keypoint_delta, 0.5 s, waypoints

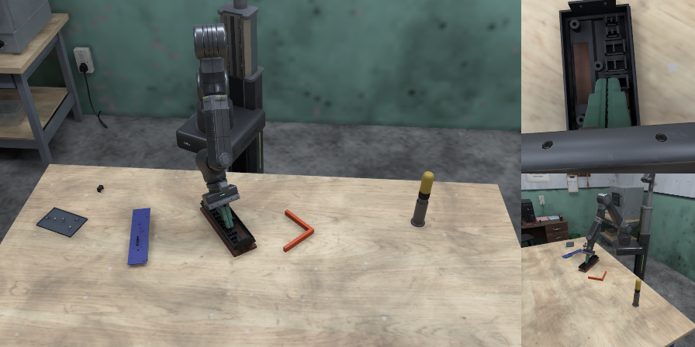R -124 1292 1304, 25 86 -44, -87 0 -49, 0. Base. Camera 1344, -1 64 77, 100 2 0

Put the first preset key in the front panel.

R500504500511499507487499493 B500500500
